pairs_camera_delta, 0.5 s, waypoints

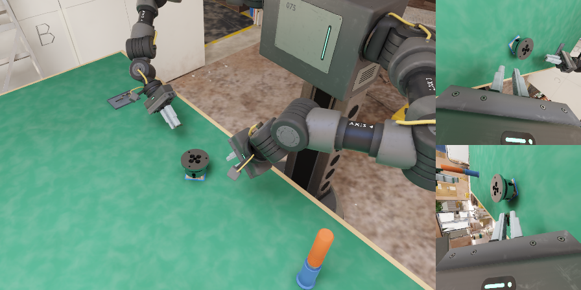R -144 -71 1096, 52 85 -6, -66 45 61, 10. L 43 45 874, -35 27 90, -51 -86 6, 18. Base. Camera 827, 0 -71 -71

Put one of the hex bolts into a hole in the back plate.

R: position x=+59 y=+39 z=-58 rotation rx=-42.0 ry=-38.8 rz=+3.5 grip=-10 | L: position x=+0 y=+1 z=+0 rotation rx=+0.0 ry=+0.0 rz=+0.1 | base forward=+0 left=+0 turn_left=+0.0
